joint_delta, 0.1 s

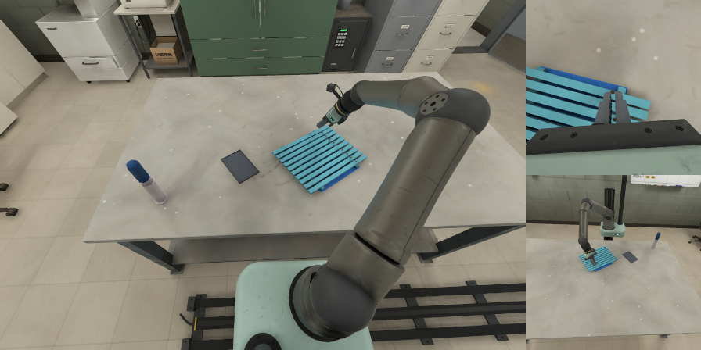R joints 41 53 37 80 -2 43 -70, 689 -115 72, 31 38 -87, 79 -62 1, 6. Torso joints 430. Base. Camera 5 149 671, 57 -1 -82, -2 -100 0

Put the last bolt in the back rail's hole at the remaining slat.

R524520509510517463494494
